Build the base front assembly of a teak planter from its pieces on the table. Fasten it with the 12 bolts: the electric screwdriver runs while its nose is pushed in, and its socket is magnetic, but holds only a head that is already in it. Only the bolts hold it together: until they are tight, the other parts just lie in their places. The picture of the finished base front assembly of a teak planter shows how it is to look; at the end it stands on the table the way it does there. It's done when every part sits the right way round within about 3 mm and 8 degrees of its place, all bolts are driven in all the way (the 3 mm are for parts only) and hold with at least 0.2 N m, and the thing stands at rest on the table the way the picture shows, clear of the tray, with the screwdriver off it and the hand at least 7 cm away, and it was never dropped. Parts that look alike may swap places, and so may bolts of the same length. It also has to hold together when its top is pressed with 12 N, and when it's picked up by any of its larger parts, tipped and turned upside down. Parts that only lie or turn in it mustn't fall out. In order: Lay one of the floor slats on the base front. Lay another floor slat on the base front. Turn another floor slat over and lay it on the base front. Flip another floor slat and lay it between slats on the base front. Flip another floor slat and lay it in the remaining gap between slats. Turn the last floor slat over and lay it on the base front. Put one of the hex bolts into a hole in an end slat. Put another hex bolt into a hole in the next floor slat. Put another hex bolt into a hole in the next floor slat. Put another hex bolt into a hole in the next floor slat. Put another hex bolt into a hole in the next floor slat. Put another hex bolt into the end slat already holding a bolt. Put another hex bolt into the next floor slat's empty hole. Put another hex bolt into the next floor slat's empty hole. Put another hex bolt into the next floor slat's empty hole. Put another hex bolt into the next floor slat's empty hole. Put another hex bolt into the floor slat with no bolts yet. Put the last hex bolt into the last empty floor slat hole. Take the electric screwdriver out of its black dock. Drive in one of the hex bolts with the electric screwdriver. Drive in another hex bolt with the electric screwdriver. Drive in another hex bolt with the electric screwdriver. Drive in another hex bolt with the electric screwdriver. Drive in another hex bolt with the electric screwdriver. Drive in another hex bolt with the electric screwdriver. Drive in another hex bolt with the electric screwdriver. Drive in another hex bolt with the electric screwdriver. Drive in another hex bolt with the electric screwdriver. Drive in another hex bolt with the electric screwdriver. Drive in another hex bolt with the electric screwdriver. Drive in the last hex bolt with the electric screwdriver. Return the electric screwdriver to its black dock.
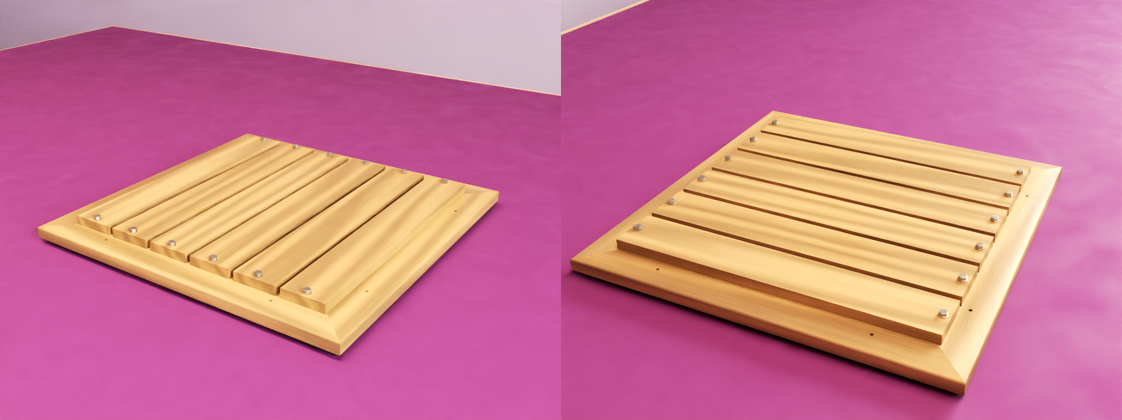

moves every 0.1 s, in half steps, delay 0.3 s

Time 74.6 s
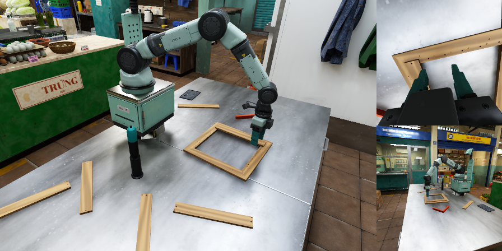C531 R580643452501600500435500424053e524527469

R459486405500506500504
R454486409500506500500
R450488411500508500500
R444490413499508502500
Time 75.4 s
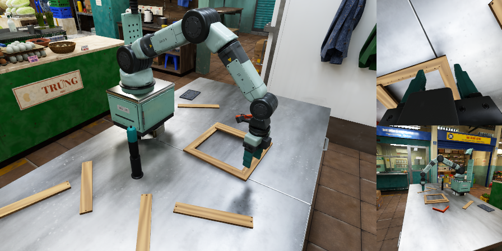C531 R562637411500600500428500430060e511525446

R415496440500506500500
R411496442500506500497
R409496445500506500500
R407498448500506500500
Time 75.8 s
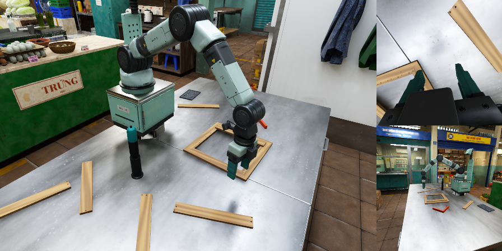C531 R545635395500600500425500434065e501522437

R402498452499506502500
R399498460499506502500e438486473
R396498468500508500500
R395496475500508500500
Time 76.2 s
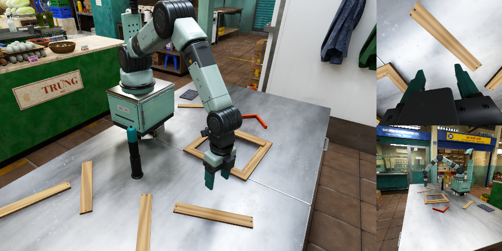C531 R525634383501600500422501437062e489519430

R397494479500506500500
R395496482500506500500
R398498491500506500500
R398496499500506500500
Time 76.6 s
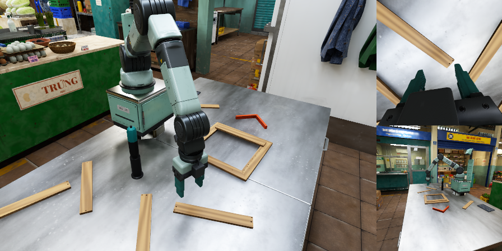C531 R505634376501600500419500441062e476516425

R392492500502506501500
R399494507502506501500
R401500515499508502500
R401504523499508502500
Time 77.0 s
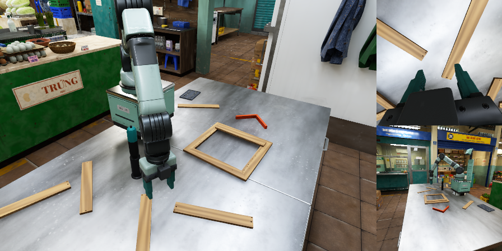C531 R479633373501600500416501445062e462512423

R395504526500506500500
R397506538500506500500
R402506548500508500500
R409508556500508500500
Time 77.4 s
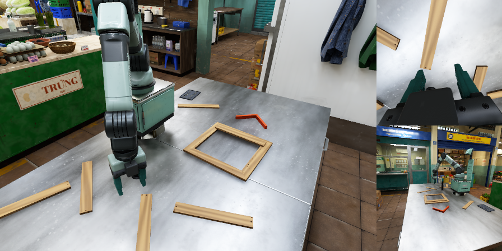C531 R457632376500600500414500450062e450508424

R417512561502506501500
R424516569502506501500
R428518574500506500500
R430518578500508500500
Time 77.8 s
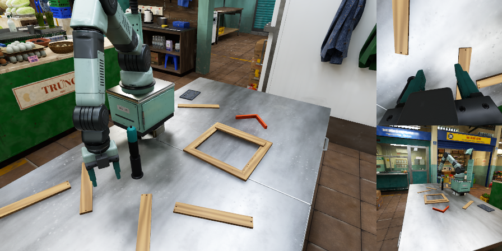C531 R435634385501600500411500454062e436505427

R432516575500508500500
R435518574500506500500
R440520575502506501500
R444524568502506501500
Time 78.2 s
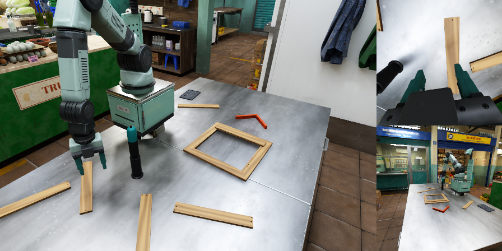C531 R421637399501600500409500458062e425503431

R457528550500506500500
R472532532500506500500
R488532514
R498520503
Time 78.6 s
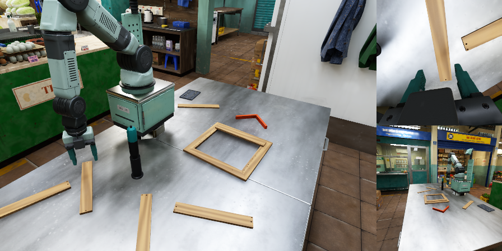C531 R405642417500600500407500463062e412504435

R500508500
hold
hold
hold
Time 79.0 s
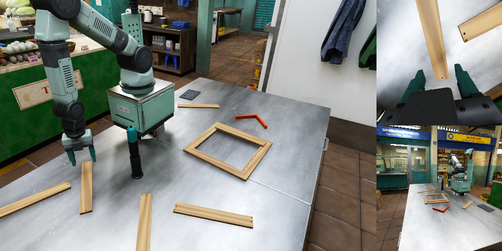C531 R402648421501600500406501466062e407509434

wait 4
R500502500500500500494
R499508502
R497518500500502500489
R499528502
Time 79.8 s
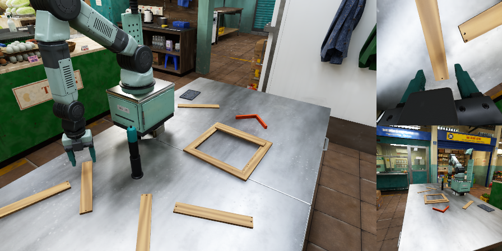C531 R402648421500600500406500466062e408509433

R500534503
R500534503
R500530500
R500522500
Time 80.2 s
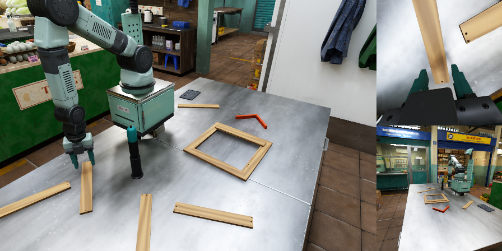C531 R401653422501600500406500466049e406513431

R500516500500500500503
hold
hold
R499500502500500500460
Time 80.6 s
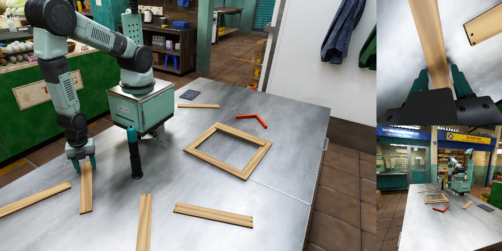C531 R402659422501600500406500466049e405519427

R499500502500500500460
R502500501500500500460
R500500500500500500460
R500500500500500500461
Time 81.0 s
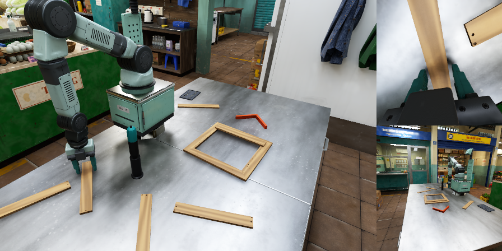C531 R401660422501600500406501466052e404520427

hold
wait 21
R500488500
R499472502500498500500
R501452498
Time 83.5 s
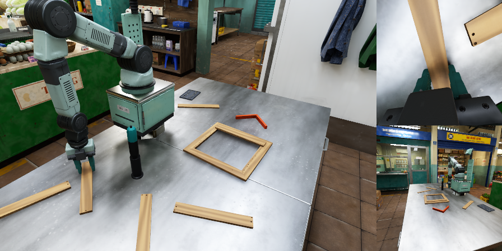C531 R402660422501600500406501466038e405520427

R508436496500496500500
R522420493500494500500
R540412492500494500500
R548408488500496500500
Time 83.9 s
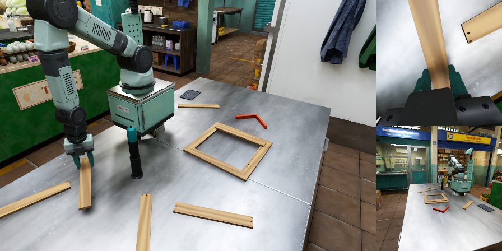C531 R402652422500600500406500465038e406514430

R548412485500496500500
R552412483500494500500
R557412482501494498500
R558416484501494498500
